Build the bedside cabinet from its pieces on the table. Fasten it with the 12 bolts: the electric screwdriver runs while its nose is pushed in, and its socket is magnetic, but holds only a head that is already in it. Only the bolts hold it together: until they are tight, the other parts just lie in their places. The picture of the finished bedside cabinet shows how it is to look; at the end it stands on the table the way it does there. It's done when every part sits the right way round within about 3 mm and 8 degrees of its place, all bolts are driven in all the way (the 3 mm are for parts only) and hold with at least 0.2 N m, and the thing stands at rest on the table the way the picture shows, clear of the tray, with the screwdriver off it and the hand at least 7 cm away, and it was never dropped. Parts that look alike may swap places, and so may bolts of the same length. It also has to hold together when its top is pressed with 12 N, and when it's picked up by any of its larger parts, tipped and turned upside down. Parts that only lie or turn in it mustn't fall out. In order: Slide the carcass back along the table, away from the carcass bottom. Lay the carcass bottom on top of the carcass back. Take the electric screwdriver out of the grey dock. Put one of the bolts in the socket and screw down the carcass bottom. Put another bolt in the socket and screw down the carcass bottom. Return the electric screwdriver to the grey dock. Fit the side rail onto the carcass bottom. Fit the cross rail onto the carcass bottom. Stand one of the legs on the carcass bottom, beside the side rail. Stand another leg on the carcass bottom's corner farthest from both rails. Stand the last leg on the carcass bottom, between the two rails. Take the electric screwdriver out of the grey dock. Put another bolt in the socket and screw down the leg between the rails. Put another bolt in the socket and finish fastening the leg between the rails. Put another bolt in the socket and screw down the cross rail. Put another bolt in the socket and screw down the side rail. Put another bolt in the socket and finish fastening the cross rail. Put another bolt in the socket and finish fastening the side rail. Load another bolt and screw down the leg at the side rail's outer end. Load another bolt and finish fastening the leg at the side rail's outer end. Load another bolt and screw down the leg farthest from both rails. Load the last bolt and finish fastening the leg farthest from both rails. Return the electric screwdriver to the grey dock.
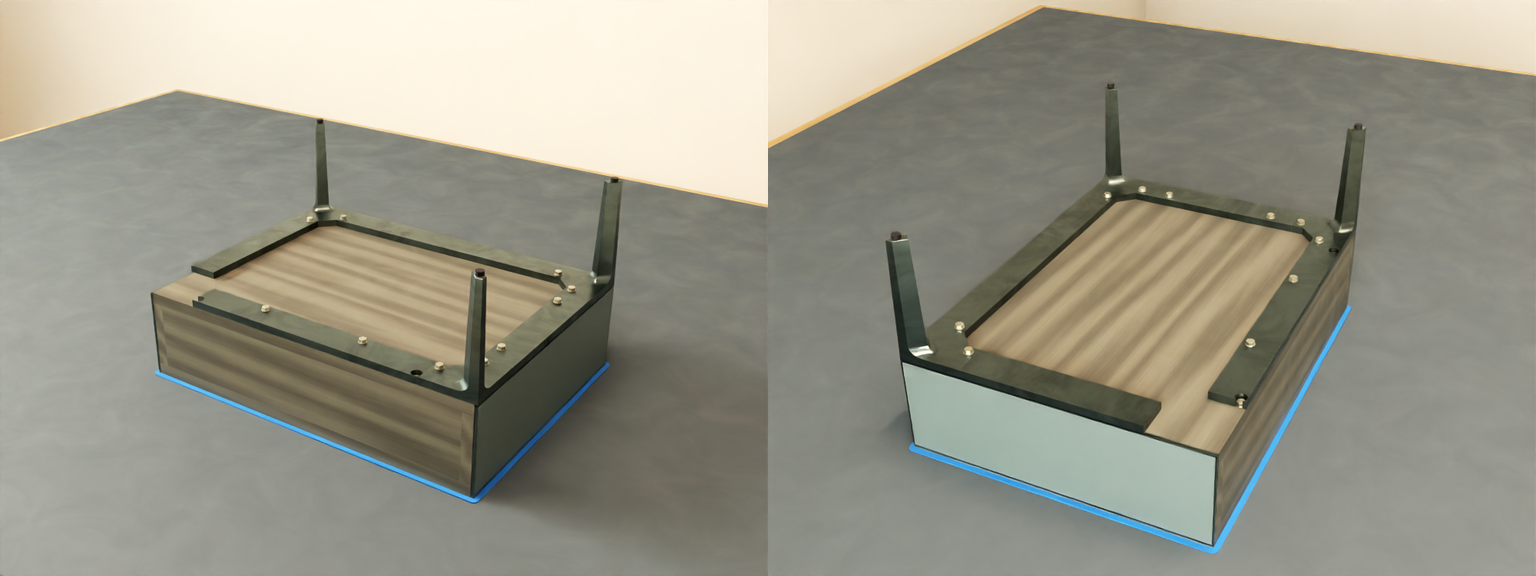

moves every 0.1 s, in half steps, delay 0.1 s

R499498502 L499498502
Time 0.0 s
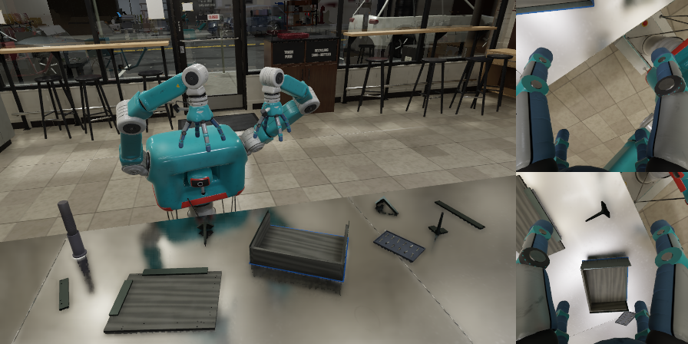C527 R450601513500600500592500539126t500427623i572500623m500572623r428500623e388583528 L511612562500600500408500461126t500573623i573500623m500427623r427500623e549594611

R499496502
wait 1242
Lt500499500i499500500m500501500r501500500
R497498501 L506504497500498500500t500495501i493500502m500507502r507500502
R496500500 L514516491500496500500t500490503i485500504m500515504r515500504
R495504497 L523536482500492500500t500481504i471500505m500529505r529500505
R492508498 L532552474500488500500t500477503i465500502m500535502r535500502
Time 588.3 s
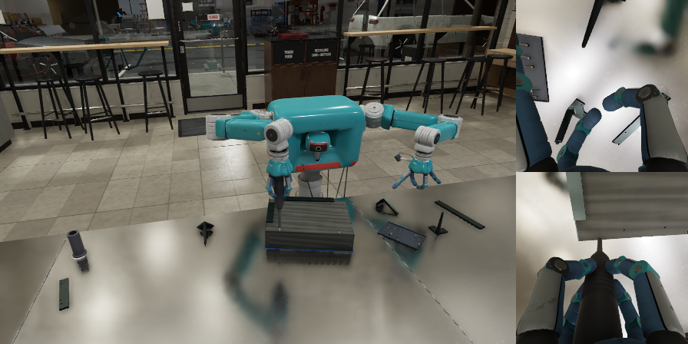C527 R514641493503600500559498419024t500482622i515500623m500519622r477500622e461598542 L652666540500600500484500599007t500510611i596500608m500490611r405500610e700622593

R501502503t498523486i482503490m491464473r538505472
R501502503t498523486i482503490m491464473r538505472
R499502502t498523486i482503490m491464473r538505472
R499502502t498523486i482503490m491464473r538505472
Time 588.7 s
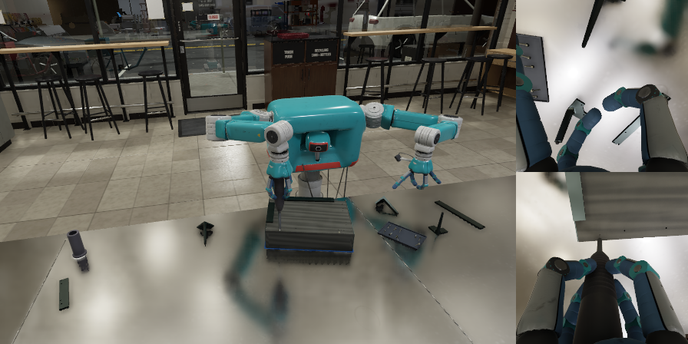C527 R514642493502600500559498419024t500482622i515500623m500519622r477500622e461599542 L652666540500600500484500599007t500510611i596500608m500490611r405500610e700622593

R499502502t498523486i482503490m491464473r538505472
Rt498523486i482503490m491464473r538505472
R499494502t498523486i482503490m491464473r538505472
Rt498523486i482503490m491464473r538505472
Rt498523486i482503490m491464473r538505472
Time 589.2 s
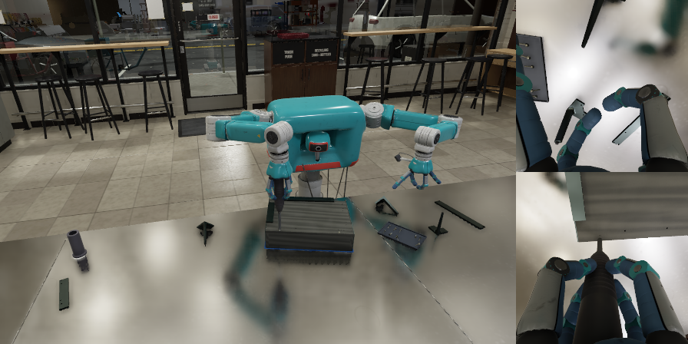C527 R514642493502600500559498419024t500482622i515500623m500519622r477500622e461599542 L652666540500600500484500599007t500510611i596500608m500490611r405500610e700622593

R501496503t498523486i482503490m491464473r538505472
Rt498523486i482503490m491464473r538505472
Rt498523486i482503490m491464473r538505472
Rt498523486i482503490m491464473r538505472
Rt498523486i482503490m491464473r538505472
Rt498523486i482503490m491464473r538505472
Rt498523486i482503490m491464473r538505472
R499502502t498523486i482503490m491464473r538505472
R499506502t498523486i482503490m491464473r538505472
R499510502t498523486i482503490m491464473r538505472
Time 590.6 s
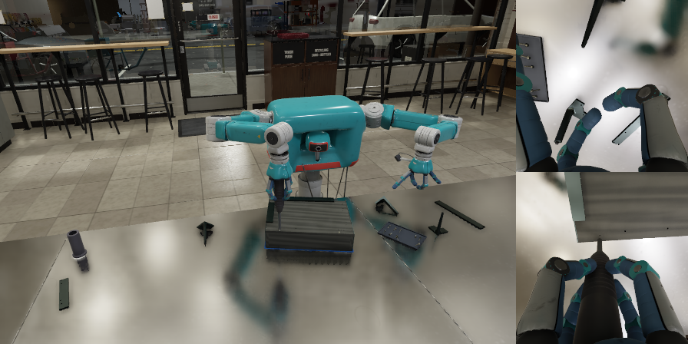C527 R514643493502600500559498419024t500482622i515500623m500519622r477500622e461600542 L652666540500600500484500599007t500510611i596500608m500490611r405500610e700622593

Rt498523486i482503490m491464473r538505472
R499506502t498523486i482503490m491464473r538505472e498522495
R499508502t498523486i482503490m491464473r538505472
R499510502t498523486i482503490m491464473r538505472
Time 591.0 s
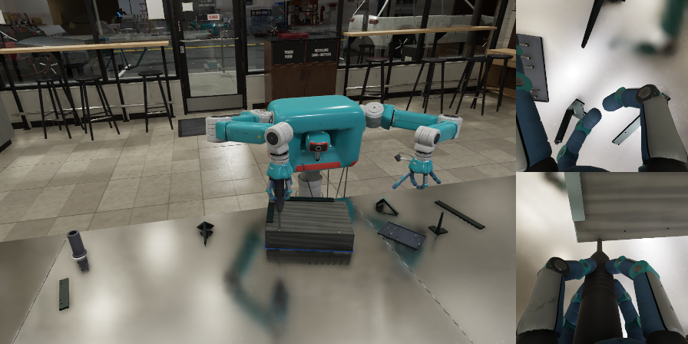C527 R514643493502600500559498419024t500482622i515500623m500519622r477500622e461602541 L652666540500600500484500599007t500510611i596500608m500490611r405500610e700622593

R499510502t498523486i482503490m491464473r538505472
R500510500t498523486i482503490m491464473r538505472
Rt498523486i482503490m491464473r538505472
R500512500t498523486i482503490m491464473r538505472
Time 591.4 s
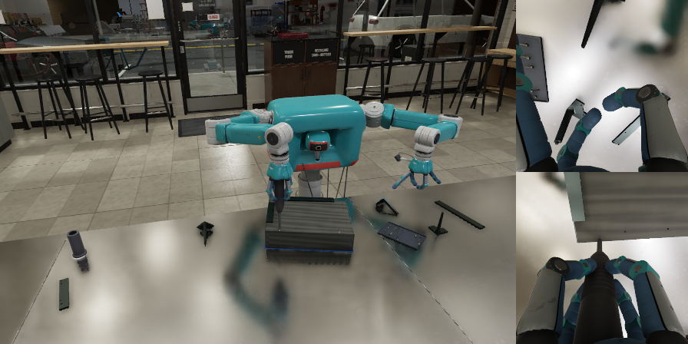C527 R514644493502600499559498419024t500482622i515500623m500519622r477500622e461602541 L652666540500600500484500599007t500510611i596500608m500490611r405500610e700622593

Rt498523486i482503490m491464473r538505472
Rt498523486i482503490m491464473r538505472
Rt498523486i482503490m491464473r538505472
R497512501t498523486i482503490m491464473r538505472
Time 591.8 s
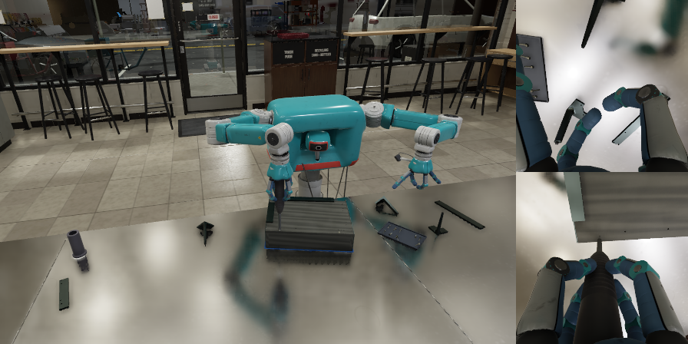C527 R514644493502600499559498419024t500482622i515500623m500519622r477500622e461602541 L652666540500600500484500599007t500510611i596500608m500490611r405500610e700622593

Rt498523486i482503490m491464473r538505472
Rt498523486i482503490m491464473r538505472
R500512500t498523486i482503490m491464473r538505472
Rt498523485i482503490m491464473r538505472
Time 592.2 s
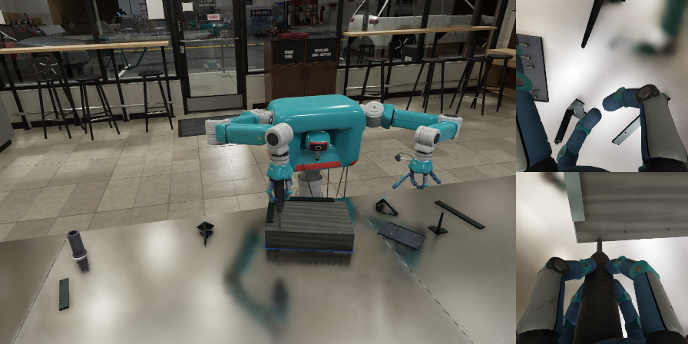C527 R514644493502600499559498419024t500482622i515500623m500519622r477500622e461602541 L652666540500600500484500599007t500510611i596500608m500490611r405500610e700622593

Rt498523486i482503490m491464473r538505472
R498512499t498523486i482503490m491464473r538505472
Rt498523486i482503490m491464473r538505472
Rt498523486i482502490m491464473r538505472
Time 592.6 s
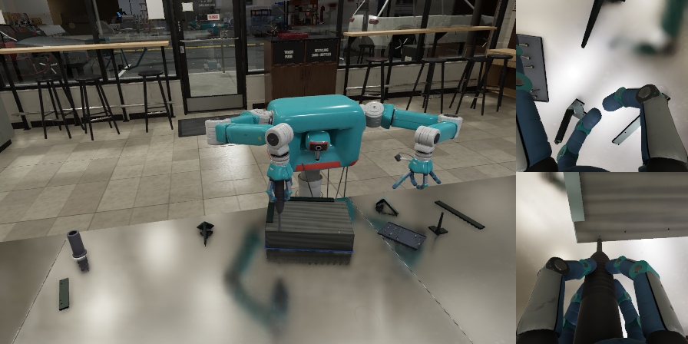C527 R514644493502600499559498419024t500482622i515500623m500519622r477500622e461603541 L652666540500600500484500599007t500510611i596500608m500490611r405500610e700622593

R499512502t498523486i482502490m491464473r538505472
Rt498523486i482502490m491464473r538505472
Rt498523486i482502490m491464473r538505472
R498512499t498523486i482502490m491464473r538505472
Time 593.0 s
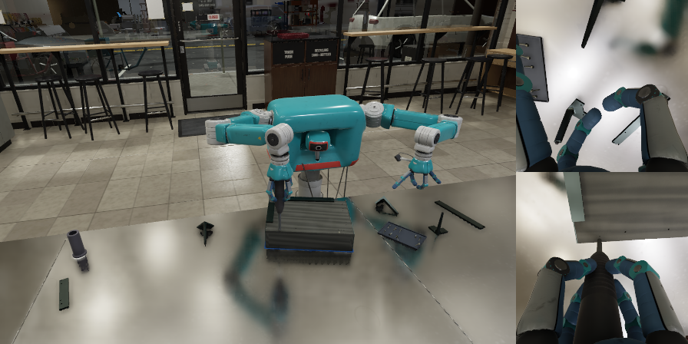C527 R514644493502600499559498419024t500482622i515500623m500519622r477500622e461603541 L652666540500600500484500599007t500510611i596500608m500490611r405500610e700622593

Rt498523486i482502490m491464473r538505472
Rt498523486i482502490m491464473r538505472
R499514502t498523486i482502490m491464473r538505472
Rt498523486i482502490m491464473r538505472
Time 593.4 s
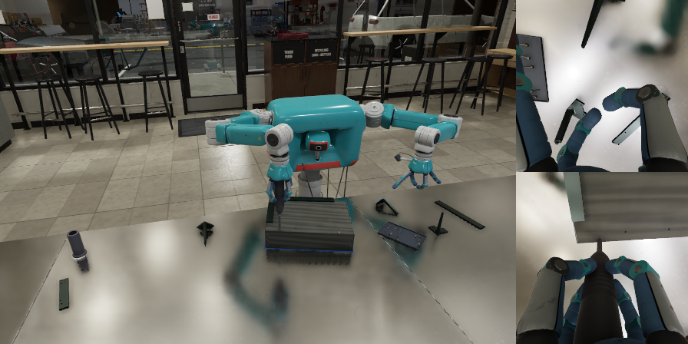C527 R514645493502600499559498419024t500482622i515500623m500519622r477500622e461603541 L652666540500600500484500599007t500510611i596500608m500490611r405500610e700622593

R498512499t498523486i482502490m491464473r538505472
R498512499t498523485i482502490m491464473r538505472
Rt498523485i482502490m491464473r538505472
Rt498523485i482502490m491464473r538505472
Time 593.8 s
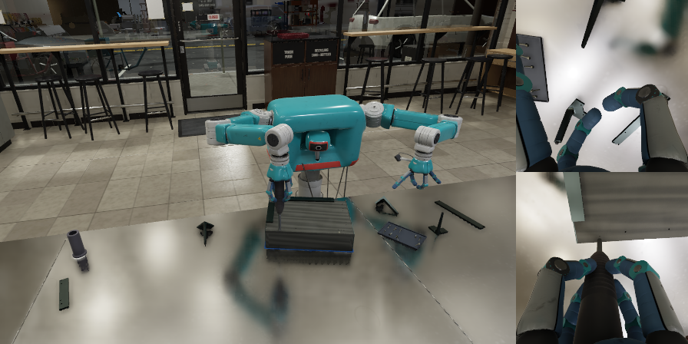C527 R514645493502600499559498419024t500482622i515500623m500519622r477500622e461603541 L652666540500600500484500599007t500510611i596500608m500490611r405500610e700622593

Rt498523486i482502490m491464473r538505472
R499512502t498523486i482502490m491464473r538505472
Rt498523486i482502490m491464473r538505472
R498512499t498523486i482502490m491464473r538505472
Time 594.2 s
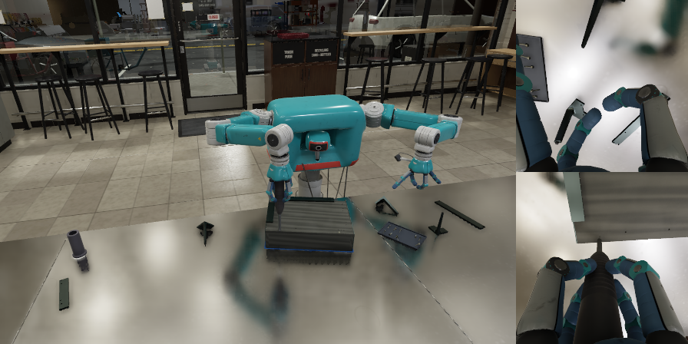C527 R514645493502600499559498419024t500482622i515500623m500519622r477500622e460603541 L652666540500600500484500599007t500510611i596500608m500490611r405500610e700622593

R498512499t498523486i482502490m491464473r538505472
Rt498523486i482502490m491464474r538505472
R499514502t498523486i482502490m491464474r538505472
Rt498523486i482502490m491464473r538505472
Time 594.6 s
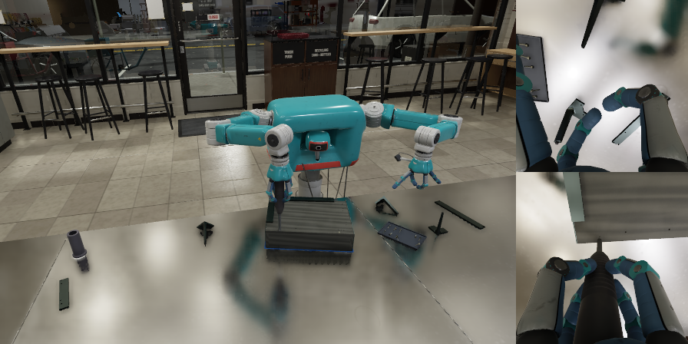C527 R514645493502600499559498419024t500482622i515500623m500519622r477500622e460603541 L652666540500600500484500599007t500510611i596500608m500490611r405500610e700622593

Rt498523486i482502490m491464473r538505472
R498512499t498523486i482502490m491464474r538505472
Rt498523486i482502490m491464474r538505472
Rt498523486i482502490m491464473r538505472
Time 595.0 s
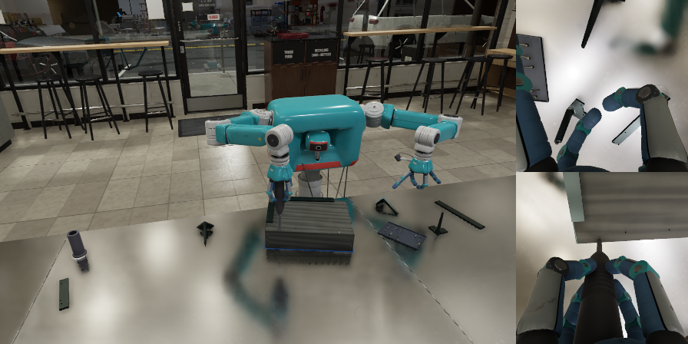C527 R514645493502600499559498419024t500482622i515500623m500519622r477500622e460603541 L652666540500600500484500599007t500510611i596500608m500490611r405500610e700622593

Rt498523486i482502490m491464473r538505472
Rt498523486i482502490m491464473r538505472
Rt498523486i482502490m491464474r538505472
Rt498523486i482502490m491464474r538505472
Rt498523486i482502490m491464473r538505472
Rt498523486i482502490m491464473r538505472
Rt498523486i482502490m491464473r538505472
Rt498523486i482502490m491464474r538505472
Rt498523486i482502490m491464474r538505472
Rt498523486i482502490m491464474r538505472
Rt498523486i482502490m491464473r538505472
Rt498523486i482502490m491464473r538505472
Rt498523486i482502490m491464473r538505472
Rt498523486i482502490m491464474r538505472
Rt498523486i482502490m491464474r538505472
Rt498523486i482502490m491464474r538505472
Rt498523486i482502490m491464473r538505472
Rt498523486i482502490m491464473r538505472
Rt498523486i482502490m491464473r538505472
Rt498523486i482502490m491464474r538505472
R497508501t498523486i482502490m491464474r538505472
R499498502t498523486i482502490m491464474r538505472
R499482502t498523486i482502490m491464473r538505472
R498462504t498523486i482502490m491464473r538505472
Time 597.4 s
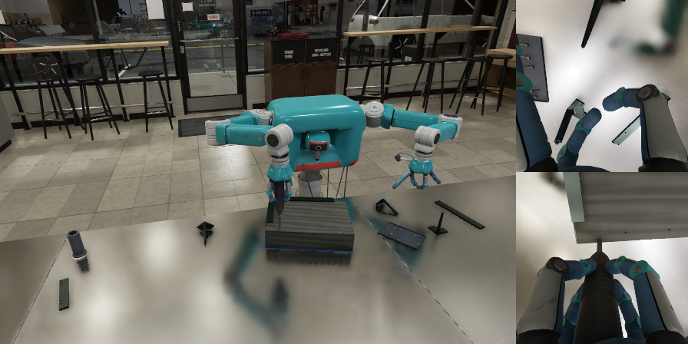C527 R514644493502600500559498419024t500482622i514500623m500519622r477500622e461602541 L652666540500600500484500599007t500510611i596500608m500490611r405500610e700622593

R496452503t498523486i482502490m491464473r538505472
R497456501t498523485i482502489m491464473r538505471
R500472500t498523485i482502489m491464473r538505471
Rt498523486i482502490m491464473r538505472
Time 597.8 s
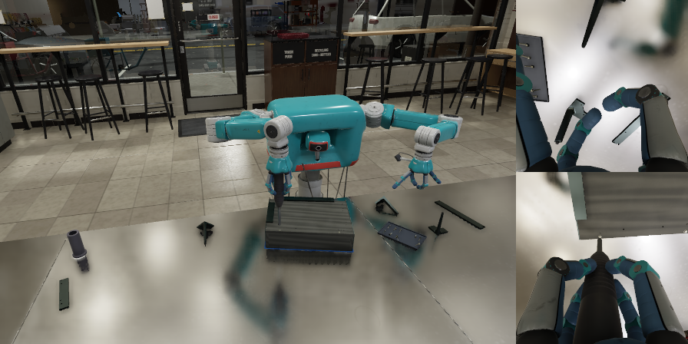C527 R513637493503600500559498419024t500482622i515500623m500519622r477500622e462599541 L652665540500600500484500599007t500510611i596500608m500490611r405500610e700622593

Rt498523486i482502490m491464473r538505472
Rt498523486i482502490m491464473r538505472
Rt498523486i482502490m491464473r538505472
Rt498523486i482502490m491464473r538505472
Rt498523486i482502490m491464473r538505472
Rt498523486i482502490m491464473r538505472
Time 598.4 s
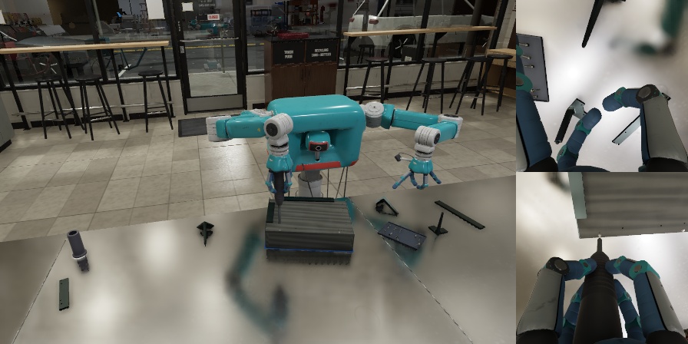C527 R514636493503600500559498419024t500482622i515500623m500519622r477500622e462599541 L652666540500600500484500599007t500510611i596500608m500490611r405500610e700622593

Rt498523486i482502490m491464473r538505472
Rt498523486i482502490m491464473r538505472
Rt498523486i482502490m491464473r538505472
Rt498523486i482502490m491464473r538505472
Rt498523486i482502490m491464473r538505472
Rt498523486i482502490m491464473r538505472
Rt498523486i482502490m491464473r538505472
Rt498523486i482502490m491464473r538505472
Rt498523486i482502490m491464473r538505472
Rt498523486i482502490m491464473r538505472
Rt498523486i482502490m491464473r538505472
Rt498523486i482502490m491464473r538505472
R496492507t498523486i482502490m491464473r538505472
R491490513t498523486i482502490m491464473r538505472
R486490522t498523486i482502490m491464473r538505472
R482490531t498523486i482502490m491464473r538505472
R479490532t498523486i482502490m491464473r538505472
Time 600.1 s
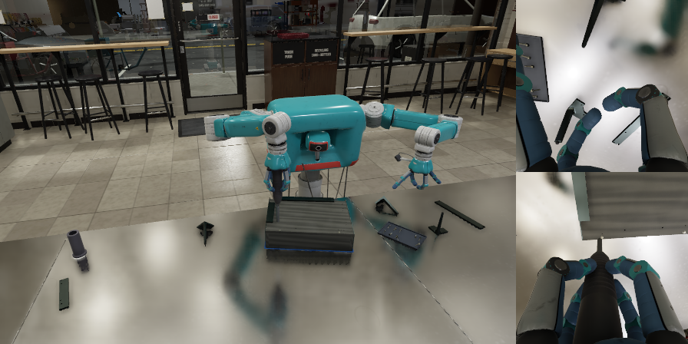C527 R511635496503600500559498419024t500482622i515500623m500519622r477500622e457599544 L652666540500600500484500599007t500510611i596500608m500490611r405500610e700622593

R484492526t498523486i482502490m491464473r538505472
R493494514t498523486i482502490m491464473r538505472
R497494505t498523486i482502490m491464473r538505472
Rt498523486i482502490m491464473r538505472
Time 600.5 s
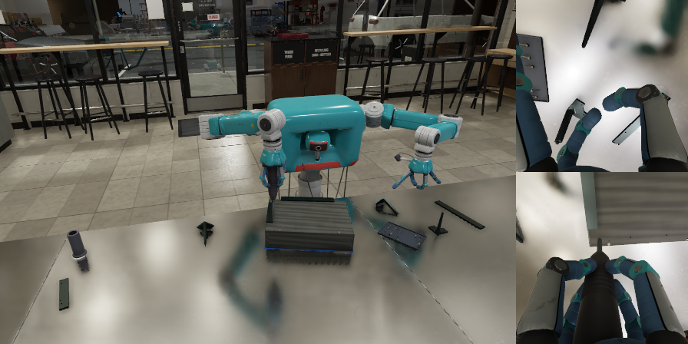C527 R508635500503600500559498419024t500482622i515500623m500519622r477500622e454599546 L652666540500600500484500599007t500510611i596500608m500490611r405500610e700622593

Rt498523486i482502490m491464473r538505472
Rt498523486i482502490m491464473r538505472
Rt498523486i482502490m491464473r538505472
Rt498523486i482502490m491464473r538505472
Rt498523486i482502490m491464473r538505472
Rt498523486i482502490m491464473r538505472
Rt498523486i482502490m491464473r538505472
Rt498523486i482502490m491464473r538505472
Rt498523486i482502490m491464473r538505472
Rt498523486i482502490m491464473r538505472
Rt498523486i482502490m491464473r538505472
Rt498523485i482502490m491464473r538505471 B499500501
R504494502t498523485i482502490m491464473r538505471 L503496506 B498500506
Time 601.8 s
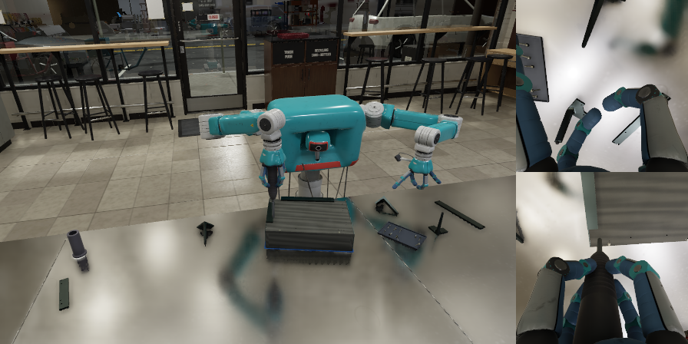C527 R508635500503600500559498419024t500482622i515500623m500519622r477500622e454599546 L652666540500600500484500599007t500510611i596500608m500490611r405500610e700622593

R512494499500498500500t498523486i482502490m491464473r538505472 L508496511500498500500 B496500513
R522494496500496500500t498523486i482502490m491464473r538505472 L516498517500494500500 B493500521
R528494494499494502500t498523486i482502490m491464473r538505472e527494487 L519498524500494500500 B491501527
R531494493499494502500t498523485i482502490m491464473r538505471 L521496524500494500500 B489502533
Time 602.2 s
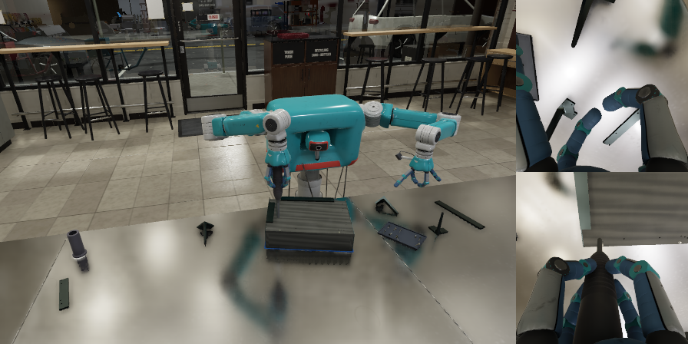C527 R516635499503600500563499423024t500482622i515500623m500519622r477500622e462598541 L657666548500600500477500597007t500510611i596500608m500490611r405500610e703621607

R532496494500494500500t498523485i482502490m491464473r538505471 L522496523500494500500 B487502541
R536496496500494500500t498523486i482502490m491464473r538505472 L523496525500494500500 B485503549
R538494497498494499500t498523486i482502490m491464473r538505472 L524498528500494500500 B482505556
R538494500498492499500t498523486i482502490m491464473r538505472 L521498529498494499500 B480506565
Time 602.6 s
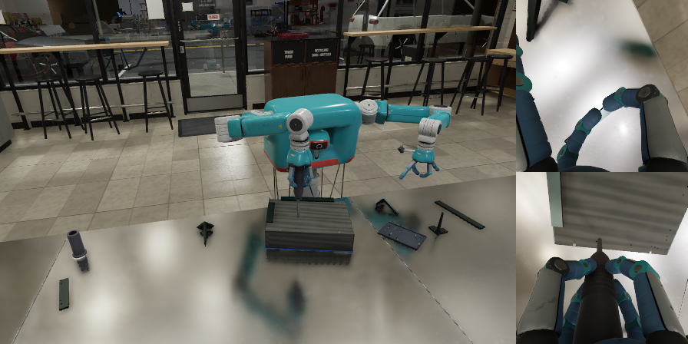C527 R535635500502600501574499433024t500482622i515500623m500519622r477500622e476598536 L667666569500600500463500593007t500510611i596500608m500490611r405500610e704619635

R542494502500492500500t498523485i482502490m491464473r538505471 L522496536498492499500 B479506578
R553494503500490500500t498523485i482502490m491464473r538505471 L528496542500490500500 B478507587
R553496503500490500500t498523485i482502490m491464473r538505471 L524498540502490501500 B477509594
R544494507498492499500t498523486i482502490m491464473r538505472 L517498536500492500500 B475510599
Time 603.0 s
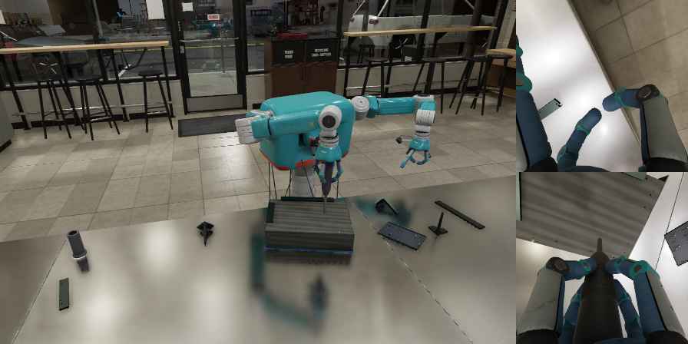C527 R559635506502600501586499448024t500482622i515500623m500519622r477500622e493598532 L676666599500600500446500584007t500510611i596500608m500490611r405500610e700616667

R531494509t498523486i482502490m491464473r538505472 L513496532 B474512601
R524494510500496500500t498523486i482502490m491464473r538505472 L511496526500496500500 B475514604
R521496511t498523485i482502490m491464473r538505471e520492506 L508496520 B475516607
R520496510500498500500t498523485i482502490m491464473r538505471 L507498517500498500500 B474517611
